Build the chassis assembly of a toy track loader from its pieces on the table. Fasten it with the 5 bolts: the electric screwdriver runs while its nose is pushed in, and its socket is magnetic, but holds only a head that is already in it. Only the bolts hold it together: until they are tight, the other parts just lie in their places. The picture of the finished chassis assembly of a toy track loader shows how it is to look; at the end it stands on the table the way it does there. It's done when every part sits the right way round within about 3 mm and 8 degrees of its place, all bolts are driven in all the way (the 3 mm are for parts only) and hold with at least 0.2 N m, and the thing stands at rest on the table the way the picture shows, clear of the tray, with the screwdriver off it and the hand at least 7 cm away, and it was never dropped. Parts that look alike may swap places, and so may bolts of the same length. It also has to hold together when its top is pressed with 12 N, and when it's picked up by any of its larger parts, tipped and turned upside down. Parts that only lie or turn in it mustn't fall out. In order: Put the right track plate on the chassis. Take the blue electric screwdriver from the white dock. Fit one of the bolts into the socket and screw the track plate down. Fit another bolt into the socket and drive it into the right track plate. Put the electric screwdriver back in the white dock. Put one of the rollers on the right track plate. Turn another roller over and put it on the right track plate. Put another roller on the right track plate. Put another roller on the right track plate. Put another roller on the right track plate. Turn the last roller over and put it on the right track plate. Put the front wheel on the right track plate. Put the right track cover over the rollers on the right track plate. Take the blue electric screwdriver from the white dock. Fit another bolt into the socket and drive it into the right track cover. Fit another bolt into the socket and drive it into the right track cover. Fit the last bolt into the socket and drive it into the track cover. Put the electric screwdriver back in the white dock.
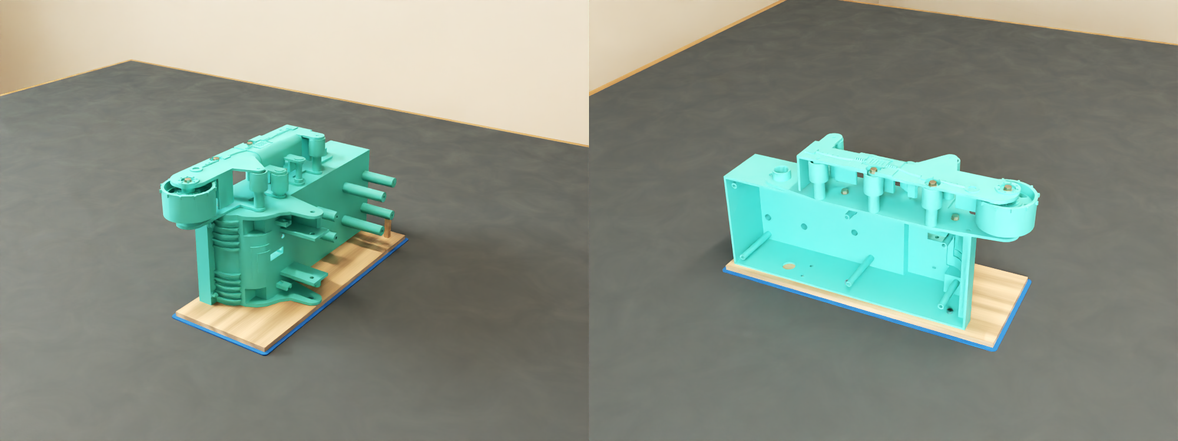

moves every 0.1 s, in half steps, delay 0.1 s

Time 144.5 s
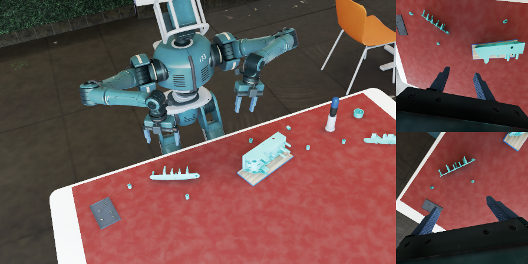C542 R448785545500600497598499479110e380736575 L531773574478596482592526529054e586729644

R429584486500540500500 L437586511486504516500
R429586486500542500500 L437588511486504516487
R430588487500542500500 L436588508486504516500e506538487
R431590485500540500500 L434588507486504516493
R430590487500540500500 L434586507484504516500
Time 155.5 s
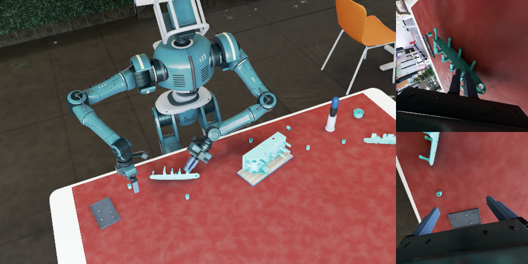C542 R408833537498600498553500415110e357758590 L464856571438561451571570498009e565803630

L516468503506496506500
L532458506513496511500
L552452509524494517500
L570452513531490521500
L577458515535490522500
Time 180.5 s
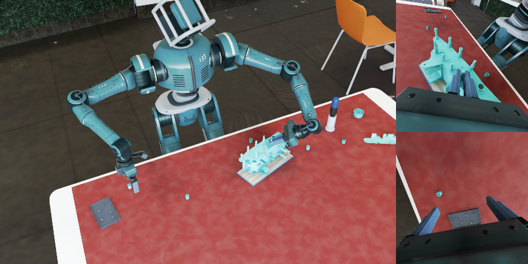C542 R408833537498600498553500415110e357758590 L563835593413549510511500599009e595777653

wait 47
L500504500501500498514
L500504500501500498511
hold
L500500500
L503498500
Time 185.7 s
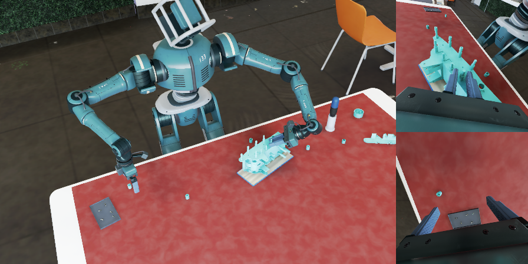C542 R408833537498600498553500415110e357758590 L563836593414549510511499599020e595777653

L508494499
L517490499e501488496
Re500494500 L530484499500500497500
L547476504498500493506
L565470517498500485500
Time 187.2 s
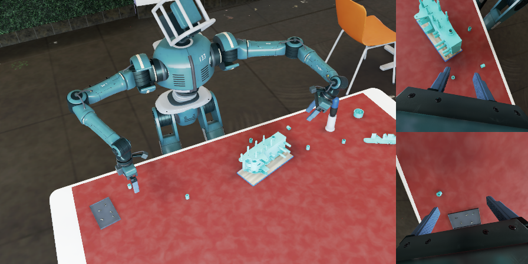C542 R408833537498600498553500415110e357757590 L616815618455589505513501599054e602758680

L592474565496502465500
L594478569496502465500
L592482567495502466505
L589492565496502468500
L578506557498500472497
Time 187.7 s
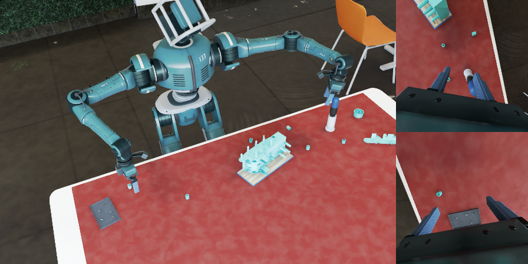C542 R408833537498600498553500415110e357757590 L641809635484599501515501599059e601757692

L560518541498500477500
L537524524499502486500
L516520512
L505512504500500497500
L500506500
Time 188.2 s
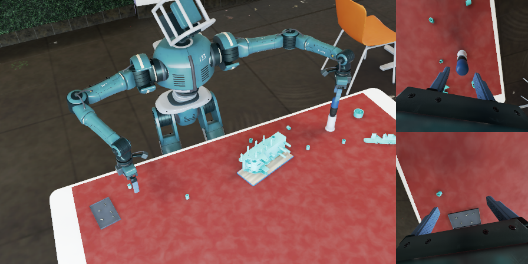C542 R408833537498600498553500415110e357757590 L652813644498600500516500599056e600758696

hold
hold
L500500500
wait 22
L500506500
L501514498
L501530498
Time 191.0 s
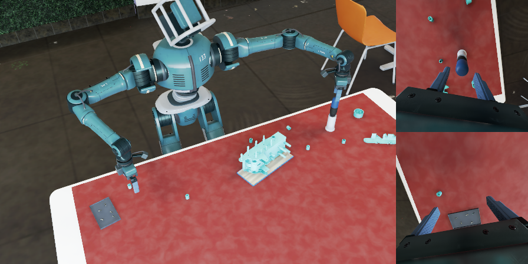C542 R408833537498600498553500415110e357757590 L652814644499600500516500599056e600759696

L498546499
L497562500
L499568502
L499562502
L499548502
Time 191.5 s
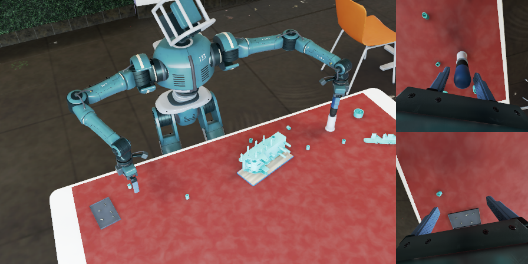C542 R408833537498600498553500415110e357757590 L652826643499600500516500599056e600760695

L500530500
L501514498
L501506498
hold
hold
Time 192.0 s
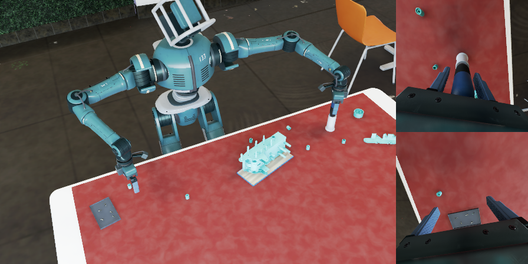C542 R408833537498600498553500415110e357757590 L652834643499600500516500599056e600761694

L499500502500500500460
L499500502500500500460
L500500500500500500460
L500500500500500500460
L500500500500500500464
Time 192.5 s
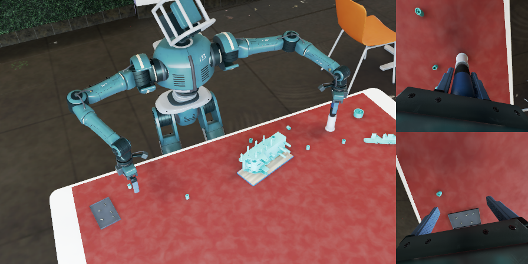C542 R408833537498600498553500415110e357757590 L652834644499600500516500599036e600761694

hold
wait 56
E492500
E470500
E440500
E416500
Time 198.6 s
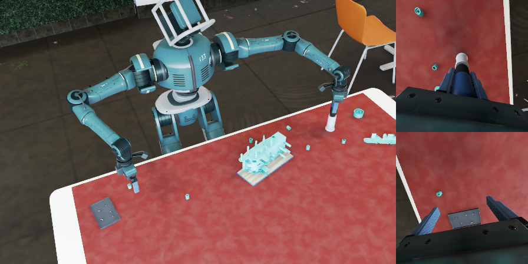C542 R408833537498600498553500415110e357757590 L652834644499600501516500599035e600761694

E411500
E430500
hold
hold
hold
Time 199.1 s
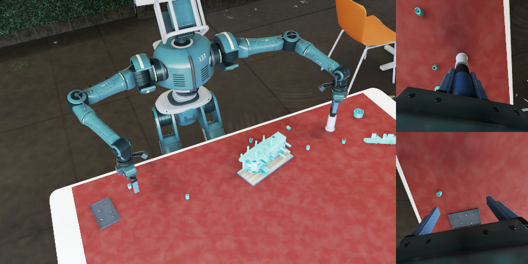C542 R408833537498600498553500415110e357757590 L652834644499600501516500599035e600761694

hold
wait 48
R496502499500504500500 L500492500
R490506497500510500483 L500482500
R479514492500520500500 L500462500
R468520487500530500470 L502442501
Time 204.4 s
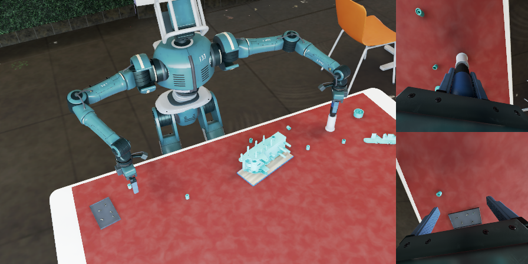C542 R407834536497600498549500413102e357757590 L652832644499600500516500599035e600761695

R457524482500540500500 L500426500
R452526478500544500472 L498420499
R450528477500546500500 L488418497499494502500
R450528477498548499474 L476422491499486504500
R454530478498548499500 L454432480498476508500
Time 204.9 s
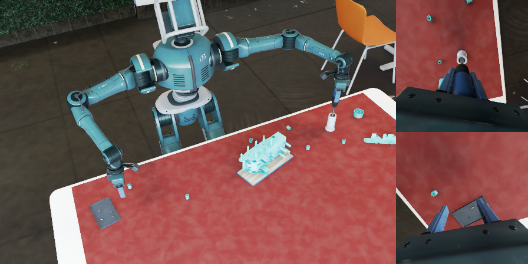C542 R396840531497600500518500402062e356759591 L651815643498600500514500599035e600759697

R456532479500548500476 L434440470497466510500
R458534480500546500500 L416452465499460512500
R457538482500546500477 L407462463498456514500
R461542483500544500500 L401468461499454516500
R469548485500540500491 L401468459499454516500
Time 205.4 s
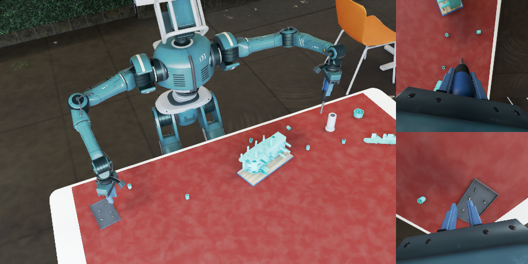C542 R383850526497600501470500405016e357762589 L631800635489599496479502598035e599758700

R478548490498530499500e516508482 L400472457501454517500
R488546492498520499500 L398476456501454519500
R493534496500512500500 L394478455503454520500
R499524498 L395482453505456520500
L395482451505456520500
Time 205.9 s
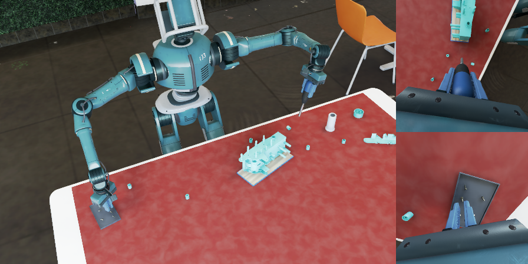C542 R378861523498600502450500413011e361764585 L604793624478597490441494581035e599757699

R500504500 L395486451507456521500
L395486453509456519500
L399484454509456519500
L406484458507460519500
L418484466507466519500e504490472
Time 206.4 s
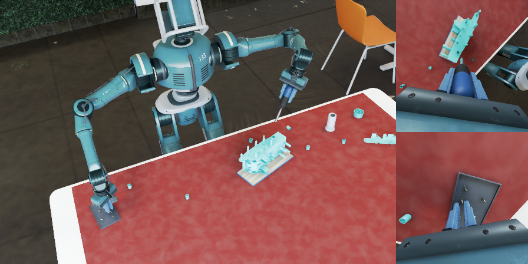C542 R378862523498600501451500413011e361765585 L580790612468594486418480554035e601756692

L439486474506474514500
L459490482504482509500
L479494492
hold
L500498500499500502500
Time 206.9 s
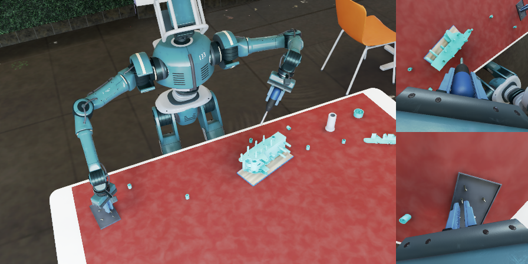C542 R378862523498600501451500413011e362764585 L565787606462591483412469535035e601754687

hold
hold
hold
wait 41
R499504502499508502500
R498508501499514502500
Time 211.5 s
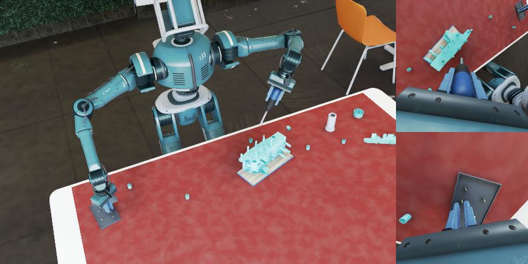C542 R378862523498600501451500413011e362764585 L565787606461591483412469535035e601755687

R498510501
R498510499
R500508500
R501508498
hold
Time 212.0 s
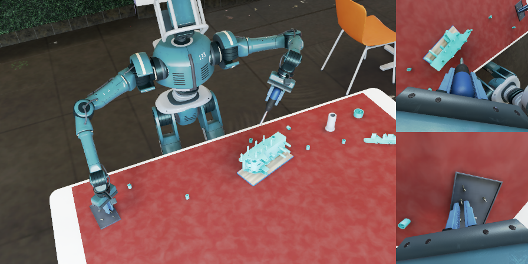C542 R378864524497600501445499416011e362765584 L565787606461591483412469535035e601755687

R500504500
R500502500498500499489
hold
hold
hold
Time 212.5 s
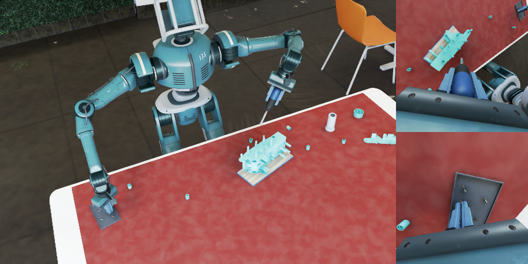C542 R378865523497600500445499416002e363765584 L565787606461591483412469535035e601755687

hold
hold
hold
hold
hold
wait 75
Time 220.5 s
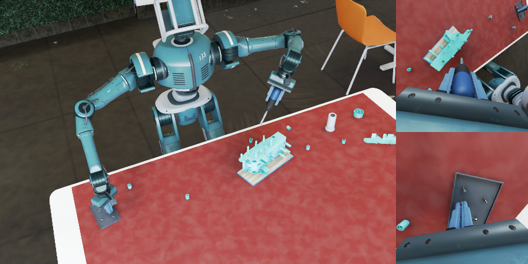C542 R378865523497600500445499416002e362765584 L565787606461591483412469535035e601755687

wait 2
R498496499 L493500496499500502500
R499490502 L484504489498500506500
R509480505502498499500 L466514480497500512500
R521468508504492499500 L448524472493500517500
R542458514505484497500 L431532464490500522500
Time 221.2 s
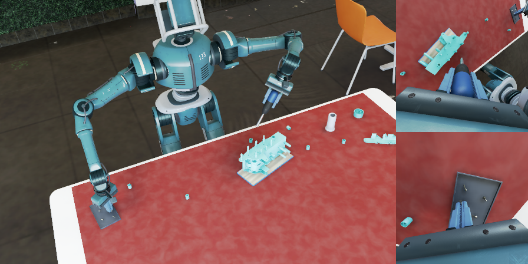C542 R379862524498600501446500416002e362764585 L560789603456588481414464536035e602755686

R562452522507478496500 L423536457488500528500
R579454529507474496500 L418538453489500530500
R589458532510470495500 L416538451489500530500
R594464535510468493500 L414540450487500530500
R598468536510468493500e521488477 L416540451487500530500e495528451
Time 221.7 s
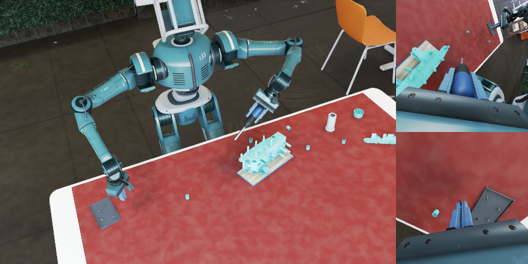C542 R398850531500600508467507406002e361761585 L539799591436572474425448540035e602760677

R599474539510468493500 L416538451489500530500
R599476539509468492500 L419536450489500530500
R602480542509468490500 L418536451487500530500
R600482541509470490500 L419536456488498526500
R601482540509470490500 L427532464492498521500
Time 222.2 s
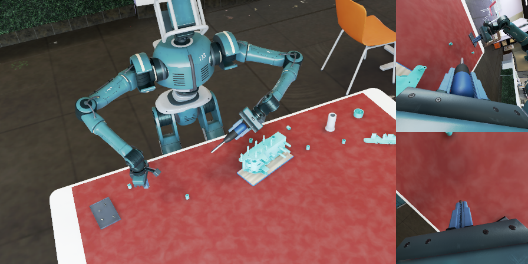C542 R425844541504599516497516401002e368759579 L517809578419550468441434547035e599771663

R602482538507470490500e552494465 L439526472494500515500
R602480536508468488500 L459516482495500509500
R604478536508468488500 L476508491
R600478537508470488500 L490504497
R596476536506472487500 L496500499
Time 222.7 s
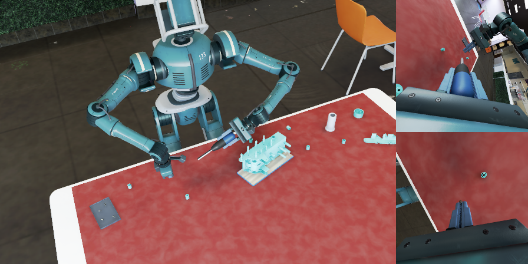C542 R452839551507597525526522406002e381759570 L505815573415541466447431549035e594780654

R585476531506474487500
R573478527505478489500e549496483
R550482521502486492500 Le500502500
R531488515501492496500e521494493
R514496508
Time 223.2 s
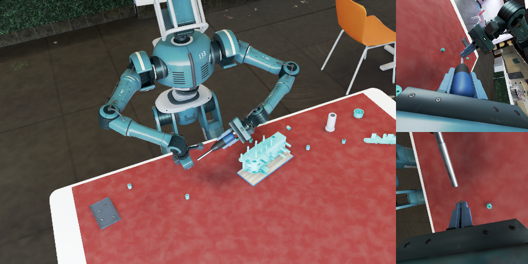C542 R471834558510595530545523414002e395759564 L505815573415541466447431549035e594779653

R510492503
R503500505
hold
R502500501
R502500501
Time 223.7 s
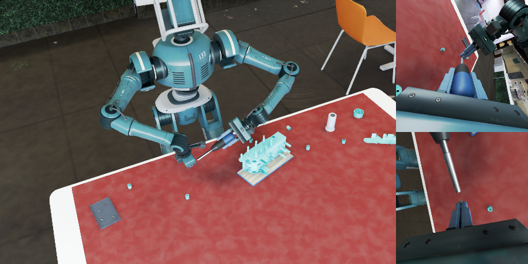C542 R473833559510595531546523414002e396758564 L505815573415541466447431549035e594779654

hold
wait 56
R504498501
R510494503
R515492504
R515490504
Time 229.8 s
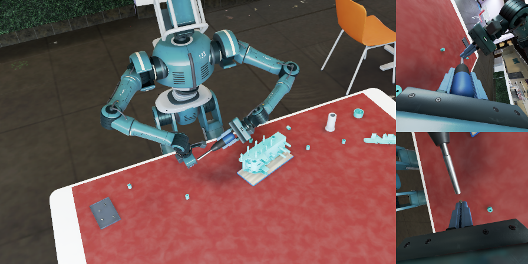C542 R475832560510595531546523414002e398758563 L505815573415541466447431549035e594779654

R513492506
R511492505
R509494505
R508496502
hold
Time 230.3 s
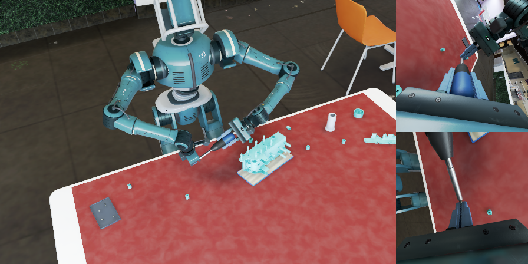C542 R477830561510595531546523414002e400757563 L505815573415541466447431549035e594779654

R502498501
R502498501
R503500503
R503500503
R503498503501500498500
hold
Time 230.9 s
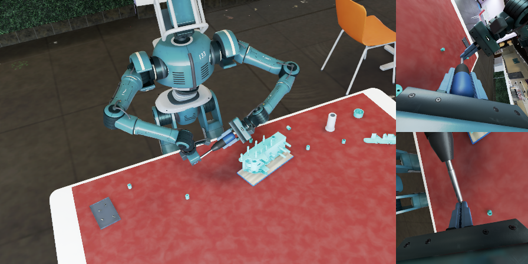C542 R478830561510595531546523414002e400757563 L505815573415541466447431549035e594779654

hold
R504498501495502496500
R502498501483508493500
R501498502476512489500
R501498502472514488500
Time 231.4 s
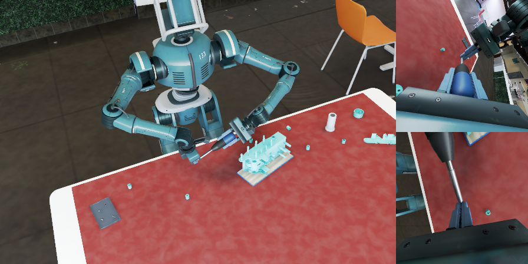C542 R478830561514596523544515411002e399757563 L505815573415541466447431549035e594779654

R502498501472514488500
R502498501472514488500
R501496498472514488500
R500498500472514488500
R502498501472514488500
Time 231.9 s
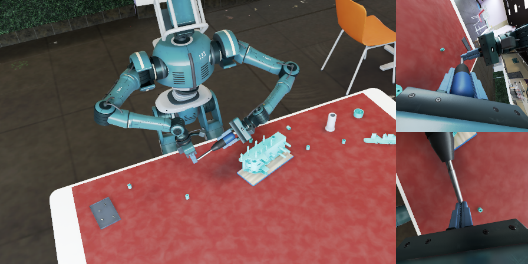C542 R478829561525597495532487406002e391754565 L505814573415540466447431549035e594779654

R502500501472514488500e491500504
R502498501472514488500
R502498501472512488500
R502498501472512488500
R502500501472514488500
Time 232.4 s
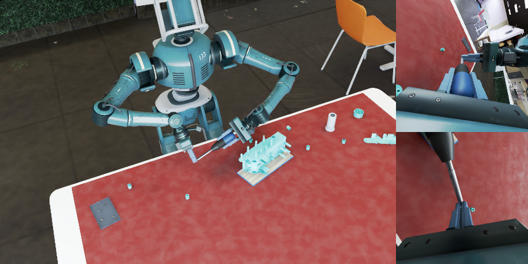C542 R478829560532589467518460410002e389755566 L505814573415541466447431549035e594779654

R502500499472514488500
R502498499472514488500
R502498501476510489500
R500500500487506494500
hold
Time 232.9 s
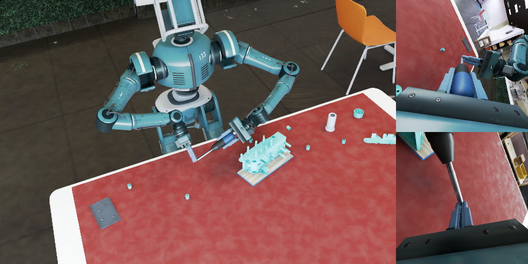C542 R478828560536575444502439420002e390764566 L505814573415541466447431549035e594779654

hold
hold
R500498500
hold
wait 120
R502500501500500500514
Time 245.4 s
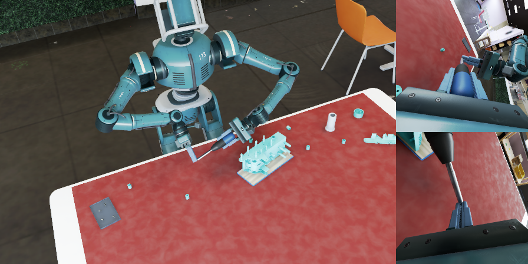C542 R478828560535575444502440420002e391764566 L505815573415540465447431549035e594780654

R502500501500500500508
hold
R498498501 L502496501500500500500
R494494505 L507490504501500498500
R481490501504504499500 L523478509503500488500
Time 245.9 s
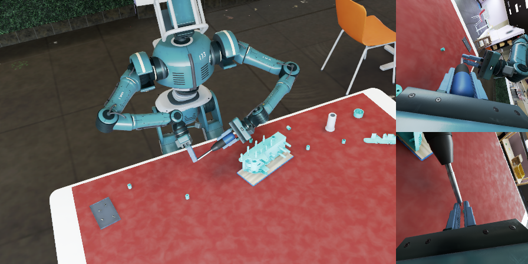C542 R479828560535575444503440420010e391764566 L505815573415541466447431549035e594779654

R464488494509510496500e460480516 L539462515509500477500
R440492483516516496500 L554444522514500465500
R420498473523522494500 L565434527518500453500
R404506472527526493500 L577432530522500446500
R394508478528530496500 L585432531523500442500
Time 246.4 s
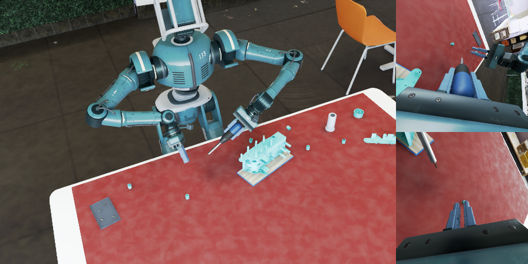C542 R466826557532580449492449415010e377760572 L516804577429564471431442543035e598762656

R390514485528530496500 L596444534523500442500
R389518487528530496500 L606462537523500442500
R389522482526532497500 L611486540523500442500e496454505
R390524477525534499500 L608508537522500444500
R390528470527534501500 L591526532520500454500
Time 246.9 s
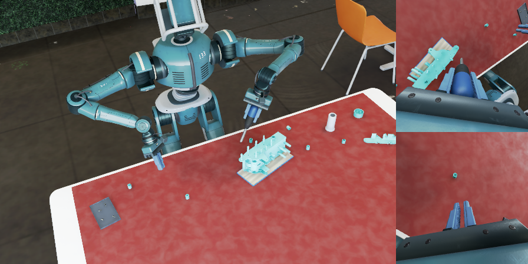C542 R437831552523590463466472410010e354758593 L542793587472595487409478534035e598745658

R393530465527534501504 L568536524516500467500
R397530462524536503500 L541534516510500478500
R397532462524536505500 L521526508
R397534462524536505497 L505516504501500496500
R397536460522538504500 L500508500
